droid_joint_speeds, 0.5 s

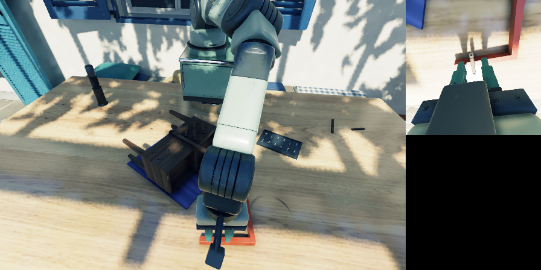R joints -24 80 -37 53 45 58 163, 632 76 44, 0 0 -100, -12 99 0, 32. Camera 816 61 502, -74 -9 -66, -14 99 1

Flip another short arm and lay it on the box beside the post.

[0.01, 0.03, 0.00, -0.02, 0.01, -0.01, 0.06, 0.80]
